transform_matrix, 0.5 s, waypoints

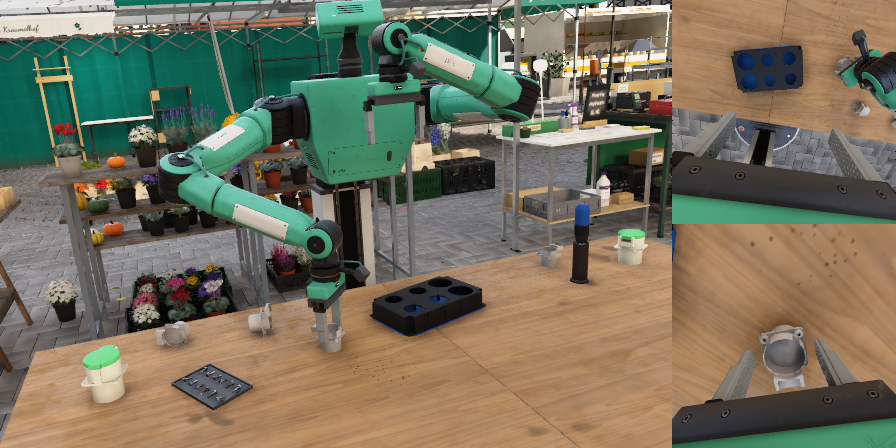R 574 -280 46, 0 0 -100, 77 -64 0, 71. L 497 -65 443, 0 0 -100, 0 -100 0, 110. Base. Camera 1671 -597 600, -92 29 -27, 32 94 -7
right matrix: 0.643 0.766 -0.003 0.574 0.766 -0.643 0.000 -0.280 -0.002 -0.002 -1.000 0.046; gripper: 0.071
left matrix: 1.000 0.000 0.000 0.497 0.000 -1.000 0.004 -0.065 0.000 -0.004 -1.000 0.443; gripper: 0.110
base: 0.000 0.000 0.000

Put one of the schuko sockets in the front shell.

right matrix: 0.643 0.766 -0.004 0.574 0.766 -0.643 0.001 -0.279 -0.002 -0.004 -1.000 0.047; gripper: 0.036
